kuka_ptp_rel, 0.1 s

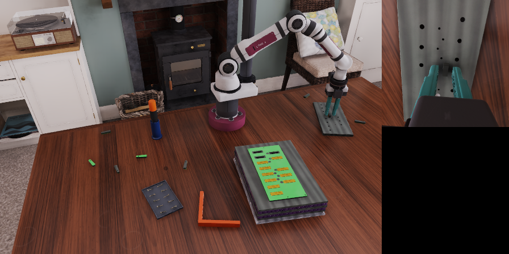R joints -73 51 85 -14 52 82, 134 449 796, 0 0 -100, -38 -93 0, 20. Camera 1127 -416 1604, -79 17 -59, 25 97 -5

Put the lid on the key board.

PTP_REL {A1 -0.02, A2 0.34, A3 -0.05, A4 0.10, A5 -0.34, A6 0.12}
